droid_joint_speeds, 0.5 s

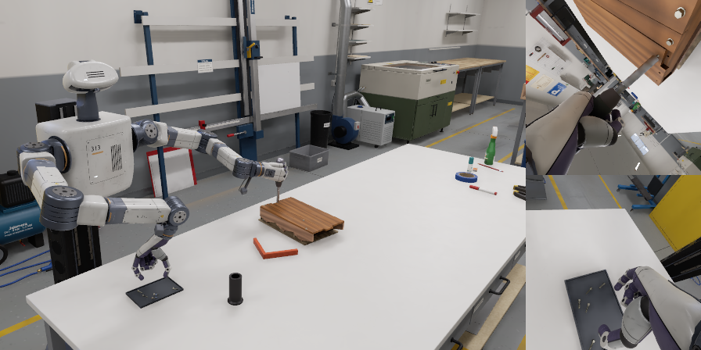R joints 84 26 -102 94 96 -99 -134, 471 -138 48, 25 -4 -97, -88 -43 -21, 42, tips 15 7 119, 15 86 119, 6 44 74, -10 40 66, -22 39 60. L joints 19 74 -31 109 -8 -85 -2, 494 623 188, -10 99 -9, -98 -8 20, 0, tips 35 -64 103, 20 -39 66, 5 -37 67, -9 -31 64, -22 -30 63. Torso joints 630. Base. Camera 1391 -1005 815, -50 80 -33, 85 53 3

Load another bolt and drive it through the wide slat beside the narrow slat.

[0.00, 0.00, 0.00, 0.00, 0.00, 0.00, 0.00, 0.55, 0.000, 0.000, 0.000, 0.000, 0.000, 0.000, 0.000, 0.000, 0.000, 0.000, 0.000, 0.000, 0.000, 0.000, 0.000, 0.03, -0.02, 0.00, 0.00, 0.00, -0.01, -0.03, 1.00, 0.000, 0.000, 0.000, 0.000, 0.000, 0.000, 0.000, 0.000, 0.000, 0.000, 0.000, 0.000, 0.000, 0.000, 0.000, 0.000, 0.000, 0.000, 0.000]
